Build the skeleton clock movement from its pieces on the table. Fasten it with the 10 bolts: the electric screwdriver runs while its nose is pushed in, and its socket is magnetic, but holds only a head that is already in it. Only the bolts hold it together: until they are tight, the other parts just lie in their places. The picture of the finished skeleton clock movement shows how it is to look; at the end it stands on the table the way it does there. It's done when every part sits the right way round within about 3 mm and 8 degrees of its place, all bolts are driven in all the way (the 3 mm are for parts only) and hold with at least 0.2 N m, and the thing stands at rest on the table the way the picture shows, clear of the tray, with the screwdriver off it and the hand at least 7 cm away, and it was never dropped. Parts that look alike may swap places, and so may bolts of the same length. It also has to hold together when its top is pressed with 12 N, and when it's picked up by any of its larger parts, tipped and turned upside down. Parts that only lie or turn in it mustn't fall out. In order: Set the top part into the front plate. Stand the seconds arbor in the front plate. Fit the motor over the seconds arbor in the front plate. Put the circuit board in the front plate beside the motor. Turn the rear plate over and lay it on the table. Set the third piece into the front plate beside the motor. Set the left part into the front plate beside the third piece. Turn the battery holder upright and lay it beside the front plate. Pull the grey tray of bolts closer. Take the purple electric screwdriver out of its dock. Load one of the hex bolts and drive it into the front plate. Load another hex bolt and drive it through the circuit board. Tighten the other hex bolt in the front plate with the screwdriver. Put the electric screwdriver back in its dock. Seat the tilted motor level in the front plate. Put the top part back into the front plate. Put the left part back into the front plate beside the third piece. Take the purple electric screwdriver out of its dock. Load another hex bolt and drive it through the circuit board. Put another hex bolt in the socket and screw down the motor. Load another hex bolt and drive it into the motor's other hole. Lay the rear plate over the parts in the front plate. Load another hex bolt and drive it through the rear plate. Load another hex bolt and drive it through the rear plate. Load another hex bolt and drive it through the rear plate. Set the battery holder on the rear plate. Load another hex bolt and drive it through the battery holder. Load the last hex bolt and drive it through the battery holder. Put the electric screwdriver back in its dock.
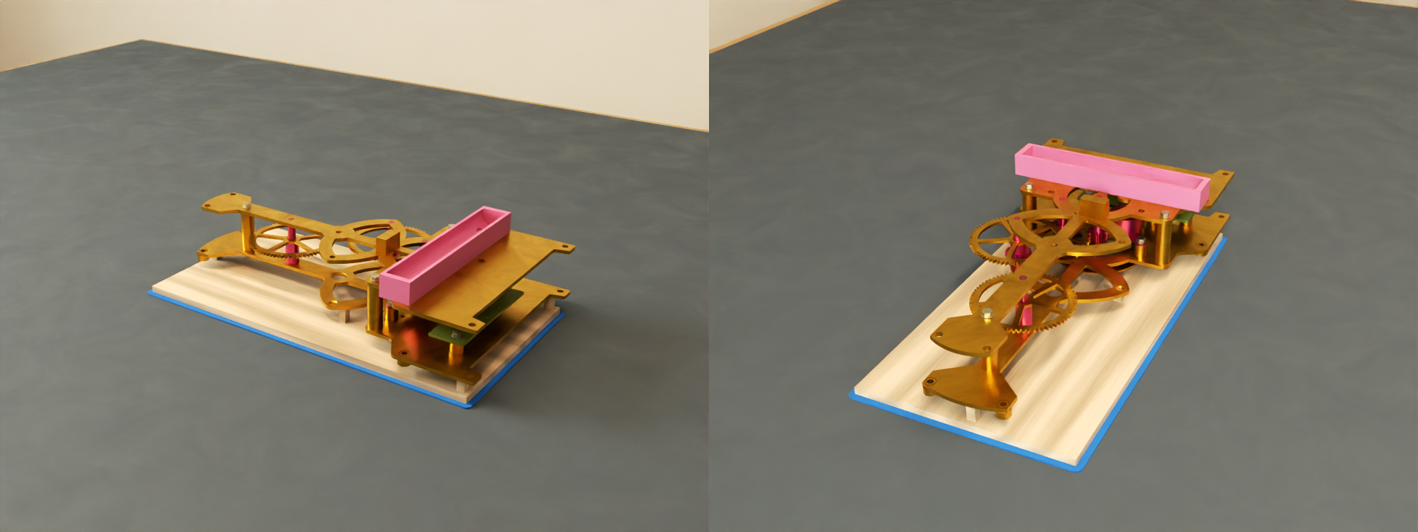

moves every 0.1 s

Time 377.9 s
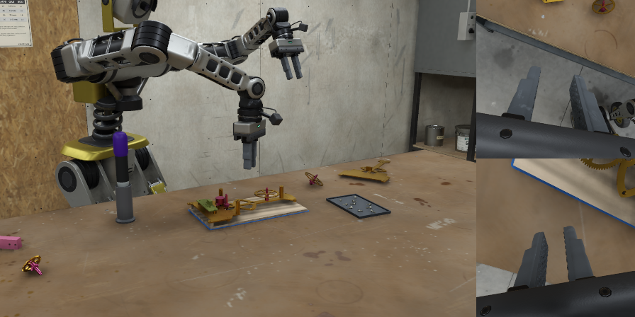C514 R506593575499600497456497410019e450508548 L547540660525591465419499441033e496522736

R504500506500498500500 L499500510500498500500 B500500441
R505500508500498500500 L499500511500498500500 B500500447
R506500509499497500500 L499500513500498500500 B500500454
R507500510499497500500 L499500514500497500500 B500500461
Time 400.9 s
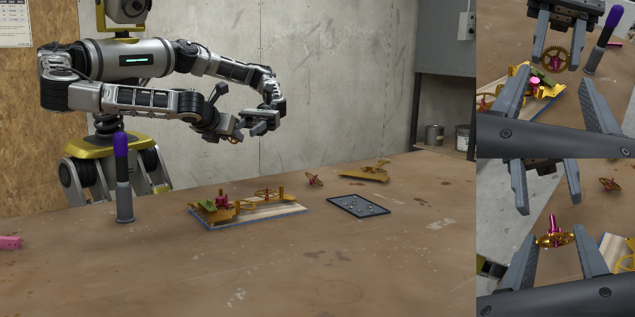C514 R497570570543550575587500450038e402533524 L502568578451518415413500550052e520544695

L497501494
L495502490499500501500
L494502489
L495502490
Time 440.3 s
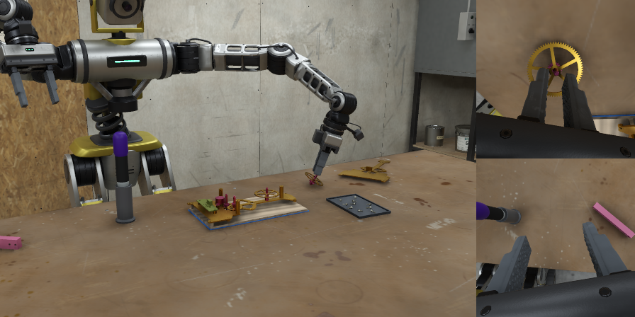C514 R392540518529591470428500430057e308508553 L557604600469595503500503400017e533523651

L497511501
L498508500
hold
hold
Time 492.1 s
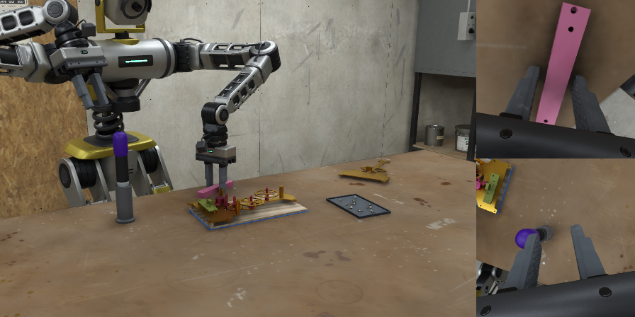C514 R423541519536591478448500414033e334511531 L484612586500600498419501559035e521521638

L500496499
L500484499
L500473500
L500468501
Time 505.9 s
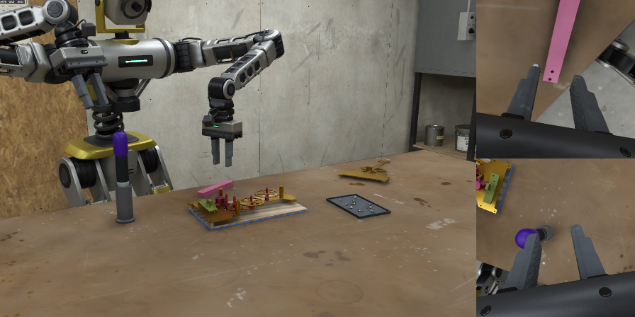C514 R423541519536591478448500414033e334511531 L488595592500600500419500559034e524513649

L500528500
L500524501e499510494
L500518501
L500513500
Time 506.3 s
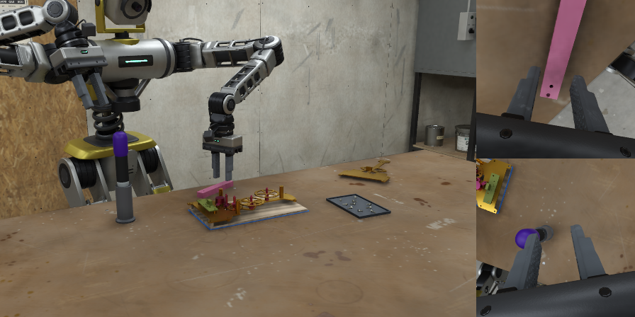C514 R423541519536591478448500414033e334511531 L488606592499600500419500559034e524518646

L500507500
hold
hold
hold
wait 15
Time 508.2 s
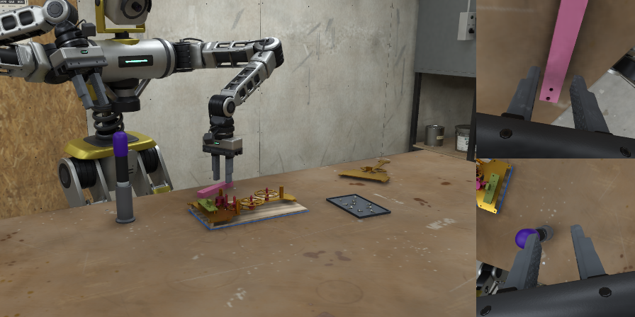C514 R423541519536591478448500414033e334511531 L488607593499600500419500559034e524519646

L500505500
L500511500
L500513500
L500511499500499500500
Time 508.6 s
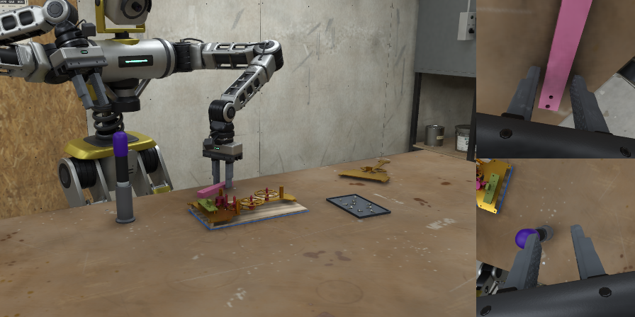C514 R423541519536591478448500414033e334511531 L488611592499600500419499559034e523521645

L500506500
L500502500
hold
L500500500500500500466
hold
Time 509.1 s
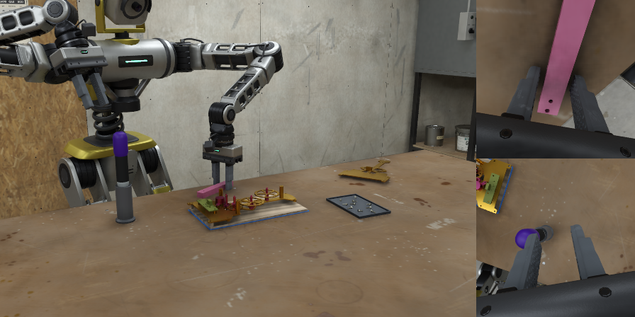C514 R423541519536591478448500414033e334511531 L488613592499600500419500558025e523522645

hold
hold
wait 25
L500496500
L500482499499500501500
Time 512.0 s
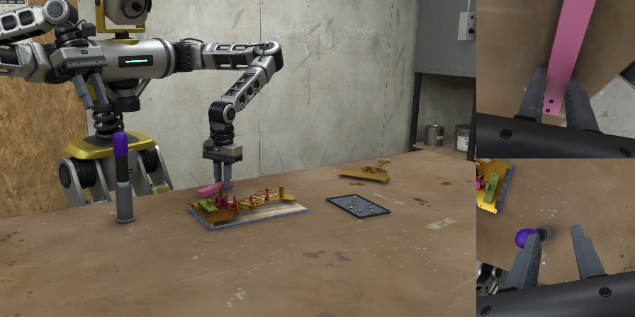C514 R423541519536591478448500414033e334511531 L488611592499600500419499558021e523522645

L500471497496498503500
L501470492489495509500
L501474487483492514500
L501479485481491517500
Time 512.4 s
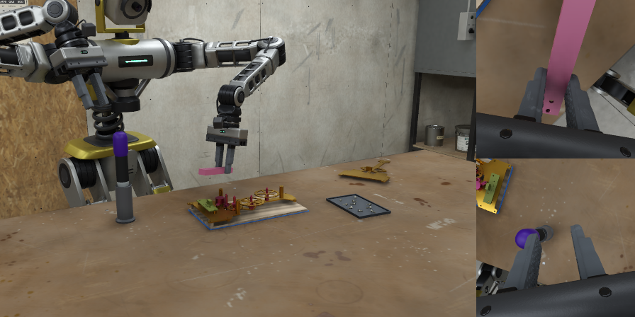C514 R423541519536591478448500414033e334511531 L488599588485597481414497551021e526518656

L502482484480491517500
L503483484480490517500e503510537
L504483485480490517500
L504482485480491517500
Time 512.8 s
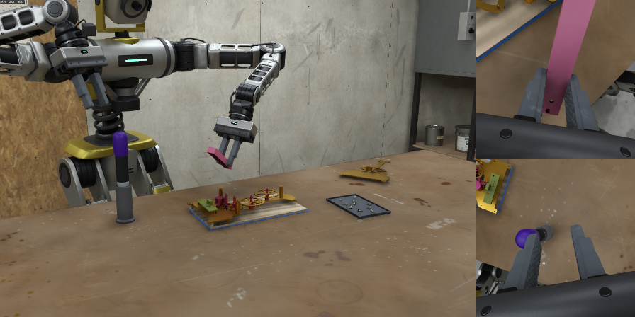C514 R423541519536591478448500414033e334511531 L490591582467581451409488541021e528523673

L504482486481492518500
L504480486481493520500
L504480487482494520500
L505480487483495520500
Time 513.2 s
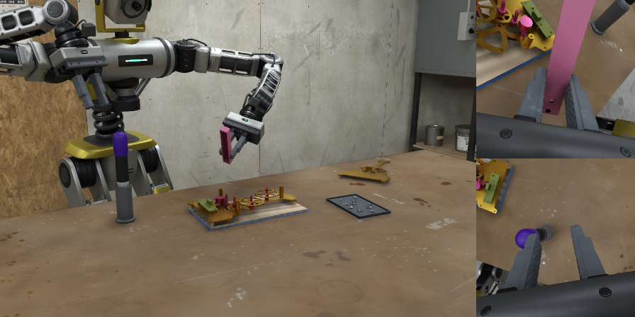C514 R423541519536591478448500414033e334511531 L491584576455556430411474537021e526532683

L505480487483496521500
L505480488482496521500
L505481489483496520500
L504483490485497518500
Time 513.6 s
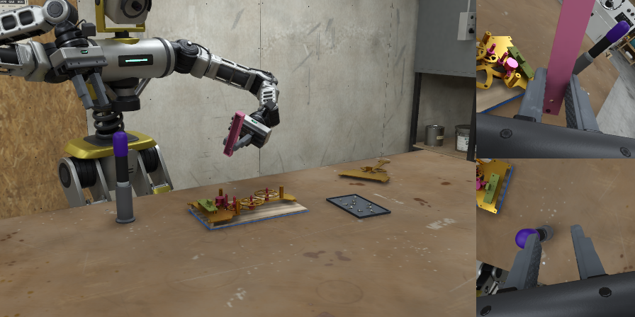C514 R423541519536591478448500414033e334511531 L494575571448522417419458540021e521548687

L504485491488498514500
L503489493491498510500
L501493496494499507500
L500497498
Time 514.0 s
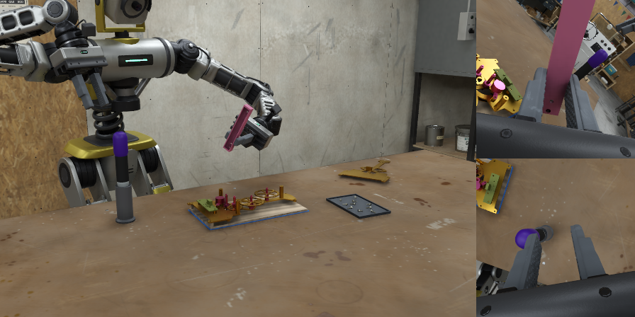C514 R423541519536591478448500414033e334511531 L495570568449501414425450544021e517557686

L500499499499500501500
L500500500
hold
hold
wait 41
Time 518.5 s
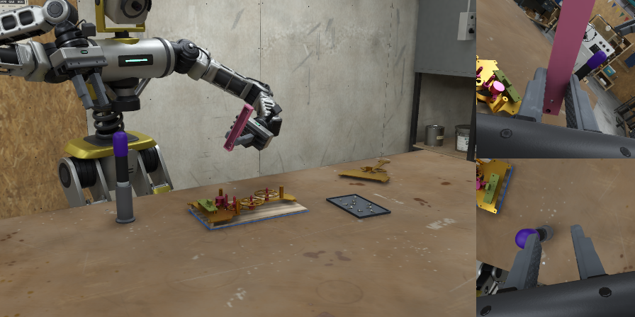C514 R423541519536591478448500414033e334511531 L495570568449500414426450545021e517558686

R502500501502501500523 L500499500
R508501505508505498500 L500496500
R515502509514509496500 L500493500
R521502512519513495500 L500492501
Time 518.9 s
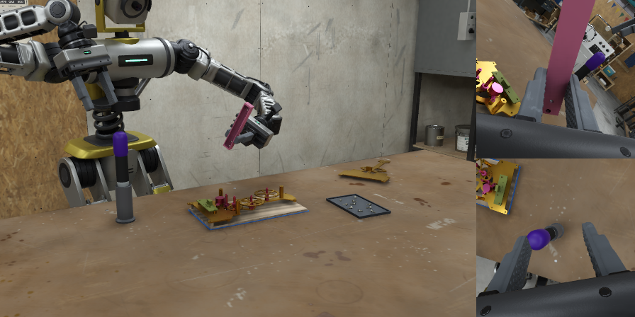C514 R427541521537592486442511419056e336510530 L495569568449500414426450545021e517557686

R524501513523515494500 L500492501
R525500513524516493500 L500492500
R525500513524516493500 L500491500
R525499513523516493500 L500491500
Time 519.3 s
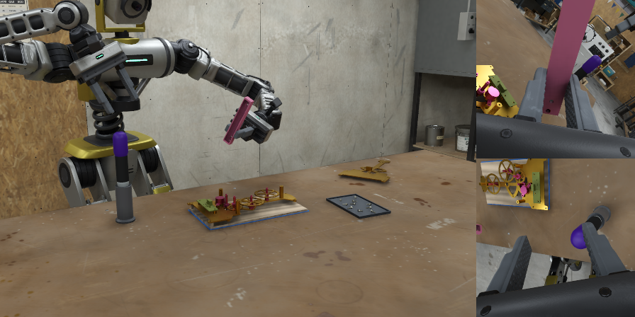C514 R437542526545589508428542444056e342508527 L495565568449500414426450544021e518555687

R525499513523516494500 L500491500
R525499513524516495500 L500490500
R525499513525515497500e512498495 L500489500
R525500514526513500500 L500489500
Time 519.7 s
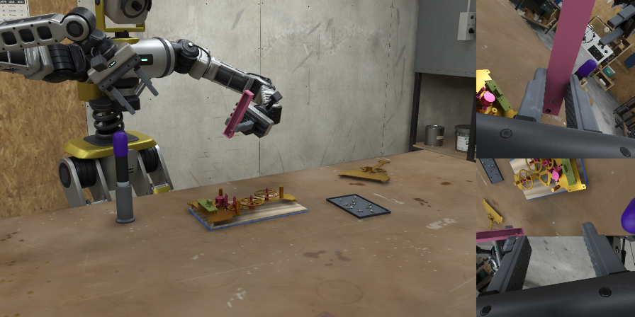C514 R448541532555579527423561481056e347508525 L495561568449500414426450544021e519553687

R525500515526511503500 L500489500
R525501514527510504500 L500489499
R524499513527510504500 L500489499
R524498513527510504500 L500490500
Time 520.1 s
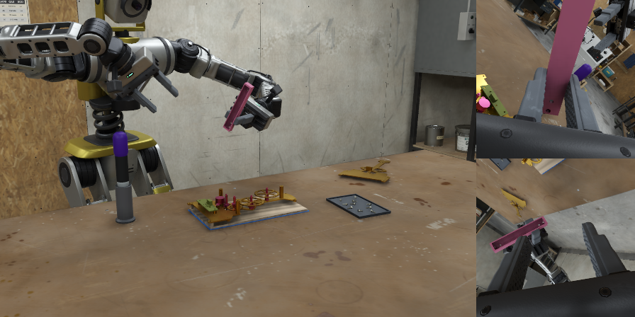C514 R459541538557567548419556518056e356509522 L495556568449500414426450544021e520550687

R525497514527510504500 L500490500
R525498513527510505500 L500491500
R524499512527508506500 L500492500
R524499512527506508500 L500493500
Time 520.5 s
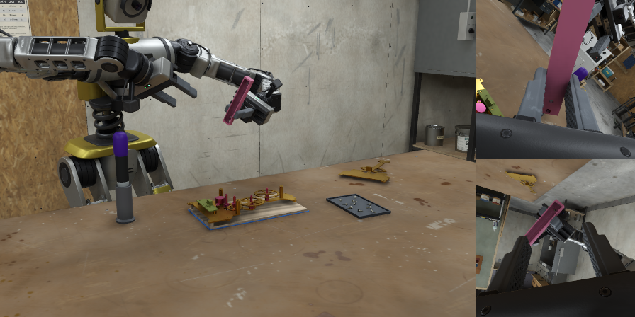C514 R470540544560549563420535549056e365513519 L495552568449500414426450545021e521548687

R524499513527504510500 L500494500
R523498513526502511500e531507499 L500493500
R522498512526500512500 L500492500
R523497512526499512500 L501493500
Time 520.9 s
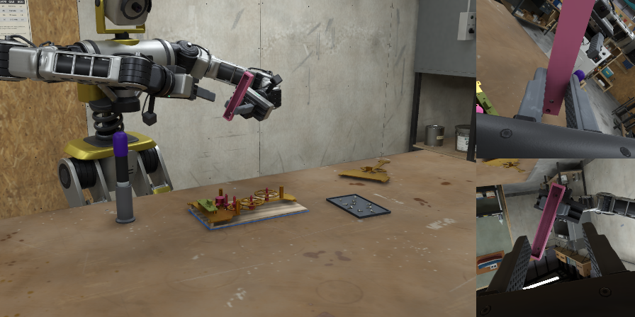C514 R480540549556530577419499559056e378517519 L495549568449500414426450544021e522548688

R523497513526500512500 L501494500
R522498512526500513500 L500497501
R522497512525500512500 L499497501
R522497515520500509500 L500496500
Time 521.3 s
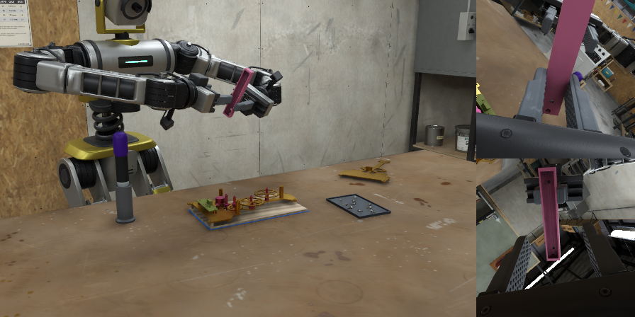C514 R489539554552511585422466552056e391523521 L495547568449500414426450544021e522547688

R520498518514500507500 L499496500
R515499518508500504500 L499496500
R510500515 L500496500
R504500508
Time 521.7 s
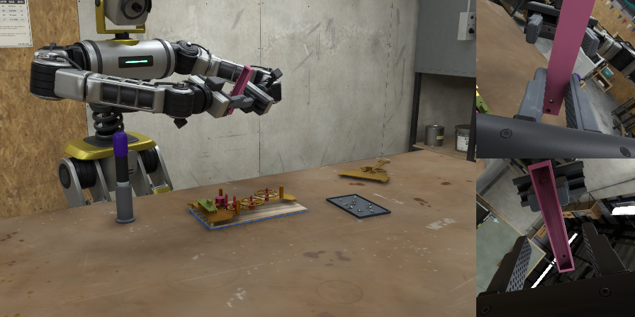C514 R497538562551500586425450544056e398526523 L495545568449500414426450544021e522546688

hold
L499500500
hold
hold
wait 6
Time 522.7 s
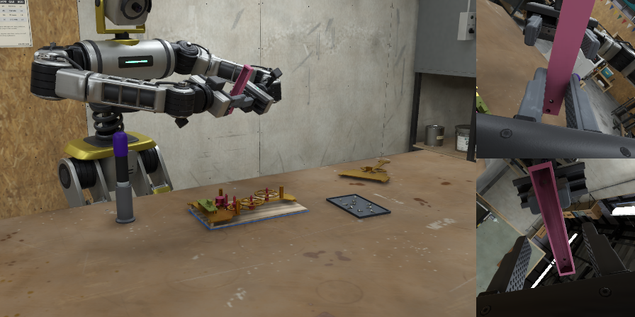C514 R497538563551500586425450544056e398526523 L495545568449500414426450545021e522546688

hold
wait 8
R501500500500500500478
R503500504501500500500
R504501510
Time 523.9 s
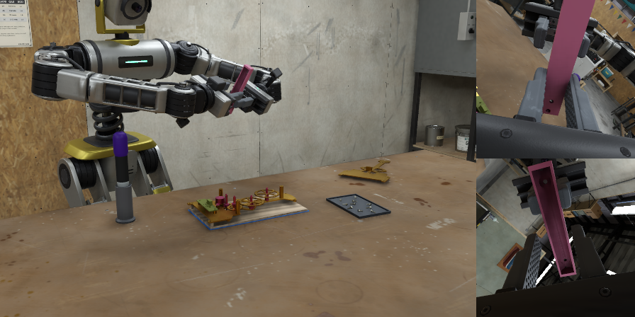C514 R498538564551499586425450544034e398527523 L495545568449500414426450545021e522546688

R505501512
R506501510
R505500508
R503500506
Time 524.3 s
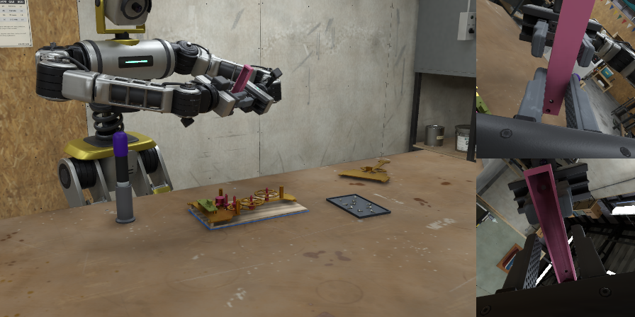C514 R500538568551499586425450544034e400527523 L495545568449500414426450545021e522546688

R501500504
hold
hold
R500500499500500500466
